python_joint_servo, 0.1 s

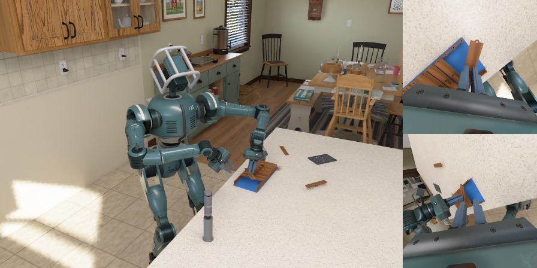R joints 79 23 -82 96 -83 52 67, 451 91 179, 0 71 -71, 0 -71 -71, 17. L joints 71 66 -78 113 -91 80 22, 408 259 96, 0 -20 -98, -40 -90 18, 7. Torso joints 342. Base. Camera 1631 -801 985, -79 48 -39, 52 85 0
right.servo_j([1.382, 0.409, -1.433, 1.678, -1.451, 0.909, 1.163])
right.gripper.move(0.017)
left.servo_j([1.243, 1.150, -1.368, 1.973, -1.594, 1.390, 0.380])
left.gripper.move(0.007)
torso.move(0.342)
base.move(0.000, 0.000, 0.000)

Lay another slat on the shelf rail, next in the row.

right.servo_j([1.379, 0.409, -1.435, 1.678, -1.452, 0.907, 1.162])
left.servo_j([1.269, 1.148, -1.407, 1.983, -1.644, 1.417, 0.705])
left.gripper.move(0.000)
torso.move(0.344)
